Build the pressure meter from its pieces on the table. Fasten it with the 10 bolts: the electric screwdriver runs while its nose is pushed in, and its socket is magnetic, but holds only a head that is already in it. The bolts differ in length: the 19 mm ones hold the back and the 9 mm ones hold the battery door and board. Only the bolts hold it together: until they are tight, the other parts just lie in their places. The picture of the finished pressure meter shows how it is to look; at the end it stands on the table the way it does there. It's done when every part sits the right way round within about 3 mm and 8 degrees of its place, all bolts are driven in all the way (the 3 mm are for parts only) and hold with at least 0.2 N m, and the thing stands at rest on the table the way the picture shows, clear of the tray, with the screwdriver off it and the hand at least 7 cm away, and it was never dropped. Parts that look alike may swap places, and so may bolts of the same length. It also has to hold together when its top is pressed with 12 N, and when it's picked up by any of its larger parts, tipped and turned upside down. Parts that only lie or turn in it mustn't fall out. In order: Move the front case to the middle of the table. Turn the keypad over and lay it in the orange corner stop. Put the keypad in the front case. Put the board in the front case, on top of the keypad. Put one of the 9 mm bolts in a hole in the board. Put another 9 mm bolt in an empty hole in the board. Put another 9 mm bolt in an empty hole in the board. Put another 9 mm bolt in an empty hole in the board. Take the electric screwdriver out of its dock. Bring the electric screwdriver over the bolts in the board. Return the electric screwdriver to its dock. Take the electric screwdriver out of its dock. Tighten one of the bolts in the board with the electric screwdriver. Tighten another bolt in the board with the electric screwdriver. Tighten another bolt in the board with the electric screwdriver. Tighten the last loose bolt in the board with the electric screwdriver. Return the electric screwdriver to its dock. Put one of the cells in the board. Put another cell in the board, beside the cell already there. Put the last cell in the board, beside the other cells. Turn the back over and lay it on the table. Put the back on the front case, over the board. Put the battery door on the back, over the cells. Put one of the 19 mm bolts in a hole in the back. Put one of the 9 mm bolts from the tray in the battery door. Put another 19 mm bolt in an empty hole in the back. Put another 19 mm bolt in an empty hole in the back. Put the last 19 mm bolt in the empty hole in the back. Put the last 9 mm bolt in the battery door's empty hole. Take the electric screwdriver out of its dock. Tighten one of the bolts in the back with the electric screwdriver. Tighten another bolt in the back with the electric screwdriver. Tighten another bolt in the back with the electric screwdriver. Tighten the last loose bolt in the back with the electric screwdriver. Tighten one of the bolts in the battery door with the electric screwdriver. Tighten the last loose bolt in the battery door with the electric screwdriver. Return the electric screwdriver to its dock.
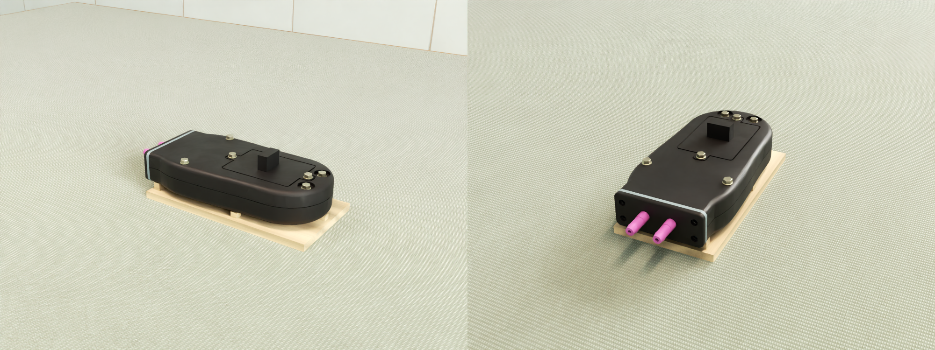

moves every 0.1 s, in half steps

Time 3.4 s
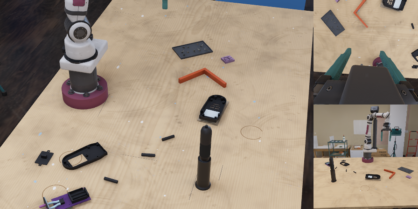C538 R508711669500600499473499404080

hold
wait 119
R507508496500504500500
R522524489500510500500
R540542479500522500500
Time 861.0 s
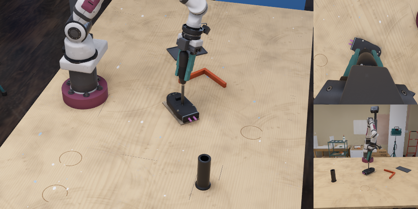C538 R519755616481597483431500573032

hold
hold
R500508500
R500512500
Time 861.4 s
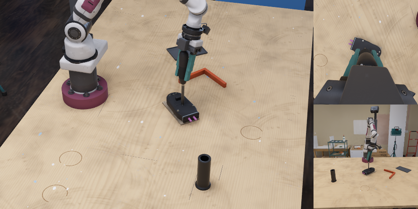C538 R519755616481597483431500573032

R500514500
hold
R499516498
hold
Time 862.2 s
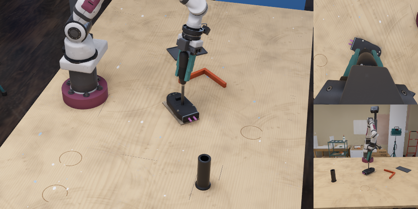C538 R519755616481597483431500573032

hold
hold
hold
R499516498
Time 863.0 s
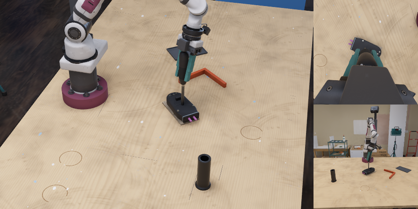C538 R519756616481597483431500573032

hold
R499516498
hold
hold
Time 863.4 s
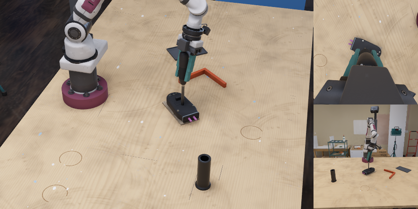C538 R519756616481597483431500573032

hold
R500516500
R500518500
hold
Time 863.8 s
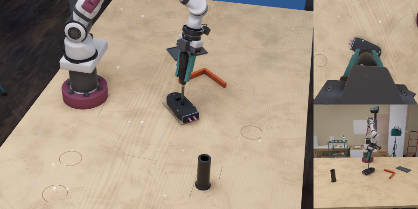C538 R519756616481597482431500573032

hold
hold
hold
hold
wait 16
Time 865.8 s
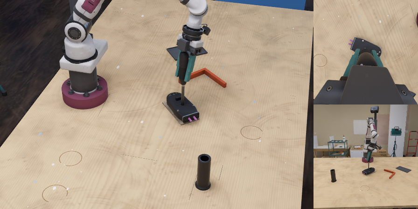C538 R519756616481597482431500573032

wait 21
R497514499
R497504499
R499494496502500499500
R505492488512500505500
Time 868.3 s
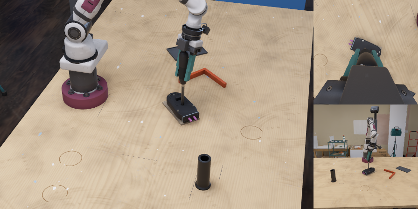C538 R519755616482597483431499573032

R512498477520500511500
R518500471524500511500
R520502469524500511500
R518506469524500509500
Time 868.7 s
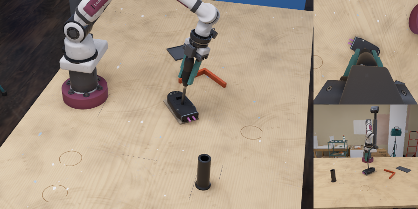C538 R522755611472596502432479571032

R516510472524500509500
R516512470521500508500
R514510471519500509500
R509508481509500503500
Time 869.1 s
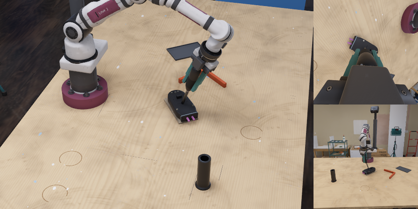C538 R525757605463590521436459564032

R503502495
R499492503
R498482501
R499464496500498500500
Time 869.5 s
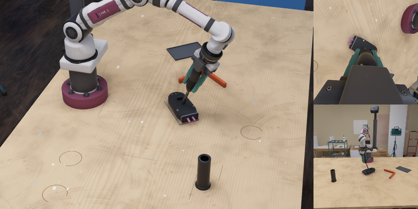C538 R525756604464591521435460565032

R498450488497492499500
R502450458494482494500
R504454425489474491500
R504460405486466488500
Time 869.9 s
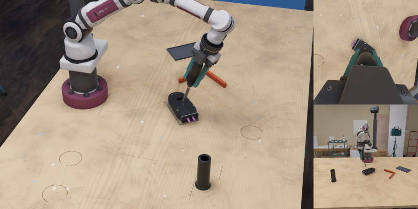C538 R525746596466593513426465558032

R503464394485458484500
R502464391482454483500
R504462392480452481500
R508464391480450481500
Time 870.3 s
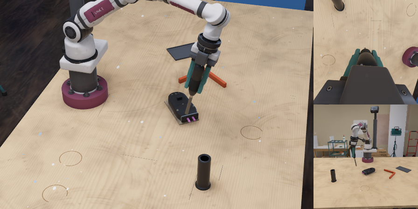C538 R526738574477597493408481535032

R509470393480448481500
R511474392480450481500
R511478392479452479500
R509482393481456481500
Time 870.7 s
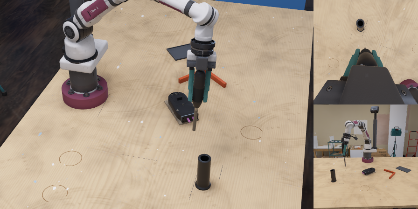C538 R528734552496597475400496502032

R507486395485462484500
R507490408488470487500
R505496423489476491500
R505508448491484492500
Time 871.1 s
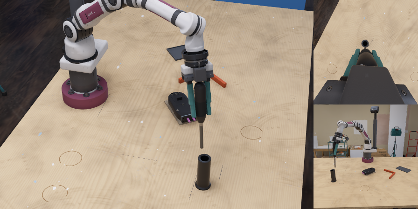C538 R529732533512594468402505479032

R504520472494490495500
R503518489
hold
hold
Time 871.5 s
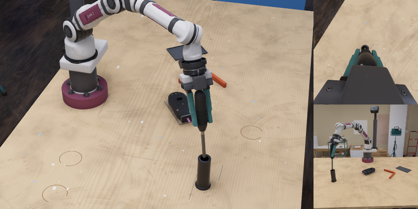C538 R529735529515593466404506474032

hold
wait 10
R502516499501500502500
R506536500503500503500
R508548498503500503500
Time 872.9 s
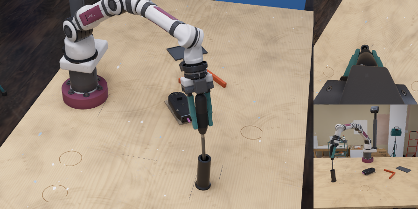C538 R530739529514593467403505474032

R505548496505500503500
R505546496506500505500
R505544494504500505500
R505540494503500503500
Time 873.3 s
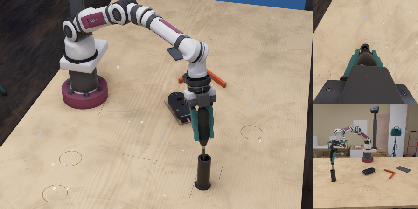C538 R531749528510595471403503475032

R505538496503500503500
R503534497505500503500
R503532497503500503500
R503528495503500501500
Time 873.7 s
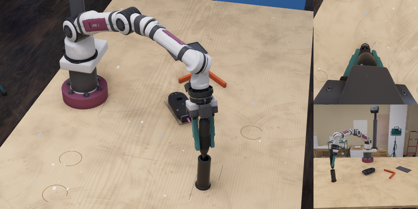C538 R532757527508596473403501475032

R503524497503500501500
R501522497503500501500
R501520497501500502516
R501512497501500502500
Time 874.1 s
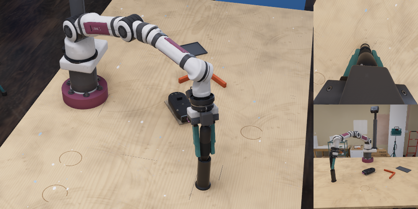C538 R532762527507597475403500475032

hold
R500502500
hold
hold
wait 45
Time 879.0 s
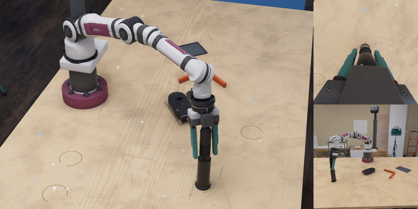C538 R532763527506597475403500475048

R499498509
R495496525
R491494538
R489494545
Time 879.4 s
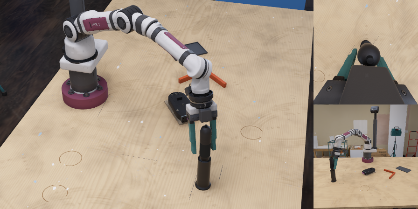C538 R531762532507597475403500475048

R488494548
R486494550
R489494539
R495498518
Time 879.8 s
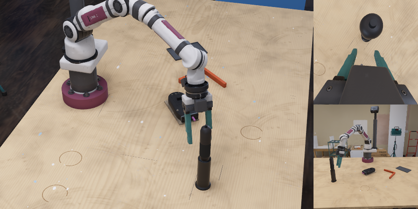C538 R529761541507596475403500475048

hold
hold
hold
hold
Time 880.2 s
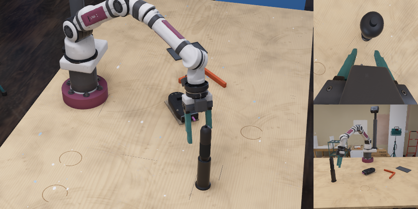C538 R529761541506597475403500475048

hold
hold
hold
hold
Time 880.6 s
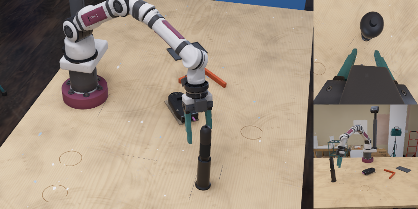C538 R529761541506597475403500475048

hold
hold
hold
hold
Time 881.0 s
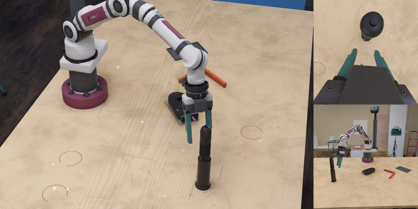C538 R529761541506597475403500475048

done
